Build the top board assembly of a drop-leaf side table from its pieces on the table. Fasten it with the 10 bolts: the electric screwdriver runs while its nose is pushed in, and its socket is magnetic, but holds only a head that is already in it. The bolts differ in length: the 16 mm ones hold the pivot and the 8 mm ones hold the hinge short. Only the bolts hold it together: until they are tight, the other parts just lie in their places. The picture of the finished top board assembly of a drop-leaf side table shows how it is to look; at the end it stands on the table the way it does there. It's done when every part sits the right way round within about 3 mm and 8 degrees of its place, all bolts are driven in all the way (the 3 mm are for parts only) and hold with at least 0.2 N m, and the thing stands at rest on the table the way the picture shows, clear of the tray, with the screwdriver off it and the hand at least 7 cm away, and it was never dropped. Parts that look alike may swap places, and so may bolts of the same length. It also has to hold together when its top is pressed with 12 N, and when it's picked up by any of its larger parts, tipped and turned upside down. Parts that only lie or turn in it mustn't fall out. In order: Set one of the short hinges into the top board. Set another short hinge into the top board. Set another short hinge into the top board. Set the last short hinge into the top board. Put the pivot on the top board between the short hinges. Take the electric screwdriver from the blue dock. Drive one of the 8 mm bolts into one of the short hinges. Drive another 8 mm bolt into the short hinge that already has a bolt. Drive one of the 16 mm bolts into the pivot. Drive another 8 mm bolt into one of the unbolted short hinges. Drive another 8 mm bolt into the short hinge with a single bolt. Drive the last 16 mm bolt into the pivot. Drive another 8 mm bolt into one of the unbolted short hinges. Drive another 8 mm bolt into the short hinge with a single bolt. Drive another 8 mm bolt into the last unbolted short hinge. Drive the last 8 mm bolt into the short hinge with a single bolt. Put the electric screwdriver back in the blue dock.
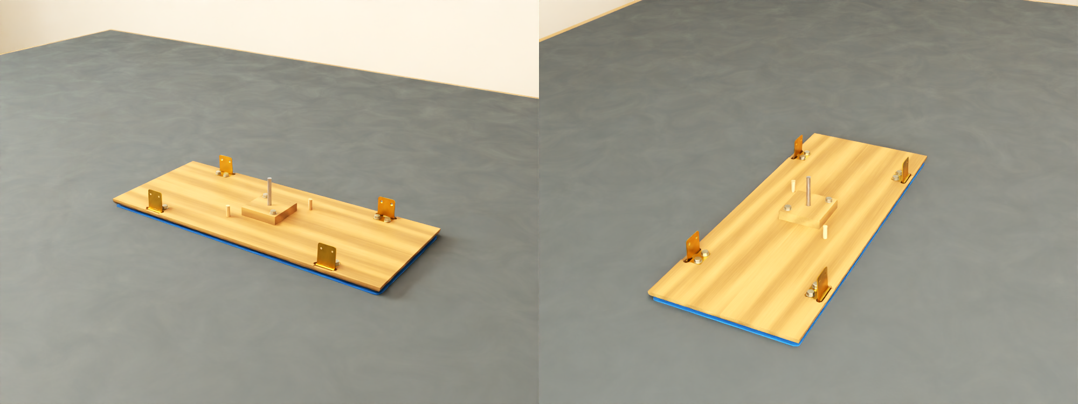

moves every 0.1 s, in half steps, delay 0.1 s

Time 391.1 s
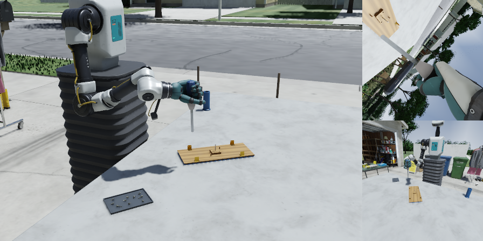C521 R522601571591507459540512591000t535560605i519534572m505535573r491530567l479529567e402614605

R483516481504502512500
R469530465507504522500
R458540452511504528500
R450548444511506532500
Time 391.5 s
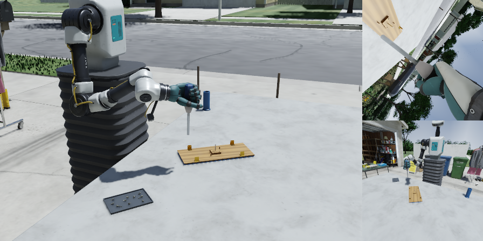C521 R518606566589518458540513591000t535560605i519534572m505535573r492530567l479529567e397612596

R446554442511506534500r499512484
R448558442513506534500
R450558440513506534500
R452558438513506536500
